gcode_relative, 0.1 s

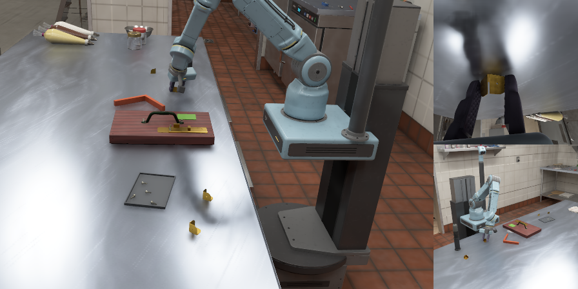R 527 -224 17, 17 -41 -89, 92 39 -1, 30. Base. Camera 579 1468 586, -13 -89 -43, -99 11 7

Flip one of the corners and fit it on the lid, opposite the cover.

G91 G1 X0.2 Y-0.2 Z7.9 A0.8 B0.5 C0.0 S24.3
